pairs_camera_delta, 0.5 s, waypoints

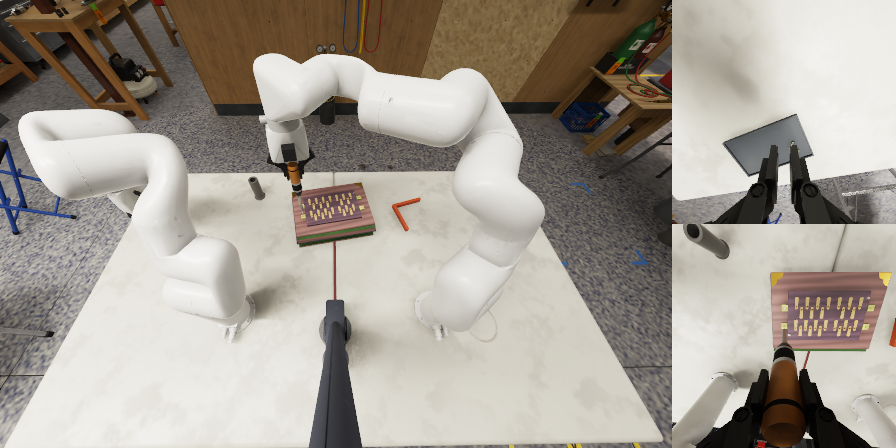R -124 -157 657, -1 54 84, 98 -15 11, 31. L -697 -46 837, -4 53 84, -19 82 -53, 12. Camera 794, 0 -53 -85

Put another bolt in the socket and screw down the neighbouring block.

R: position x=+0 y=-1 z=-1 rotation rx=-0.1 ry=+0.1 rz=+0.0 grip=-31 | L: position x=-101 y=+24 z=+23 rotation rx=+3.0 ry=-10.6 rz=+6.2
